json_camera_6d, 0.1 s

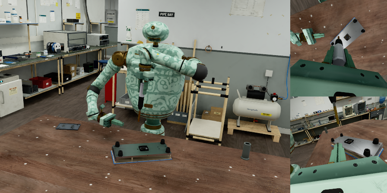R -143 166 1603, 89 24 -39, -44 23 -86, 2. L -16 -29 1470, -12 94 32, 69 31 -66, 29. Base. Camera 1515, 5 -96 -29
{"right": {"position": [-0.143, 0.166, 1.603], "rotation": [0.118, -0.942, -0.316, -0.444, 0.234, -0.865], "gripper": 0.002}, "left": {"position": [-0.016, -0.029, 1.470], "rotation": [0.718, -0.144, 0.681, 0.686, 0.310, -0.658], "gripper": 0.029}, "base": [0.000, 0.000, 0.000]}

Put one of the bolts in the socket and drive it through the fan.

{"right": {"position": [-0.143, 0.166, 1.603], "rotation": [0.119, -0.941, -0.316, -0.444, 0.234, -0.865], "gripper": 0.000}, "left": {"position": [-0.059, -0.039, 1.493], "rotation": [0.768, -0.131, 0.626, 0.633, 0.299, -0.714], "gripper": 0.019}, "base": [0.000, 0.000, 0.000]}
